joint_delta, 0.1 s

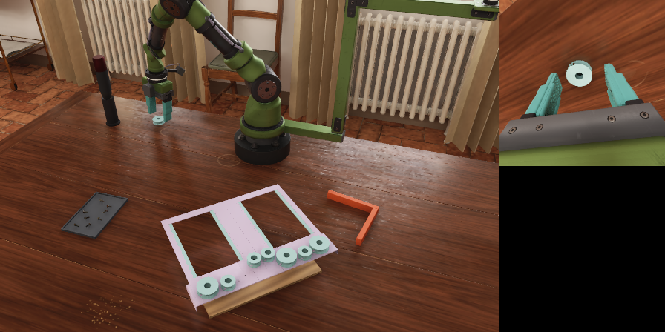R joints 55 37 -52 118 33 51 -131, -43 -379 795, 2 -7 -100, 30 95 -6, 65. Camera 1028 359 1478, -76 -30 -58, -35 93 -1

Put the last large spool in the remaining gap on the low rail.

R497526499470472532401500
